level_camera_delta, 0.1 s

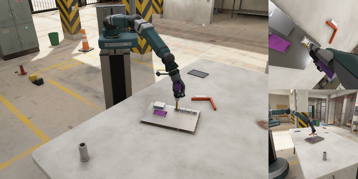R 226 669 1108, -11 52 -85, 72 63 29, 0, tips 72 92 78, 22 49 84, 5 41 72. Base. Camera 815, -2 48 88, 100 4 0

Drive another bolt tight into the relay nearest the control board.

R498504499500500500500t493503502i500499495m500502494 B500500500
